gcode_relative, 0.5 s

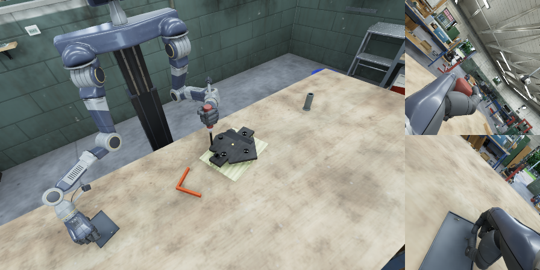R 463 -463 22, 1 4 -100, 97 26 2, 1, tips 18 35 107, 18 59 108, 6 43 74, -10 40 66, -21 39 59. L 445 89 351, 25 -96 9, -96 -26 -12, 0, tips 36 -63 103, 20 -35 73, 5 -34 73, -9 -30 69, -20 -28 67. Base. Camera 1006 -148 829, -67 30 -68, 50 86 -12

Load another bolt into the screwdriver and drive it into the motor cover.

T1 G91 G1 X-0.7 Y0.2 Z0.5 A0.5 B-0.5 C-5.5 S4.2
T1 M100 (thumb) 0.0 -3.4 0.1
T1 M100 (index) 0.2 2.5 0.2
T2 M100 (index) -0.9 0.0 0.0
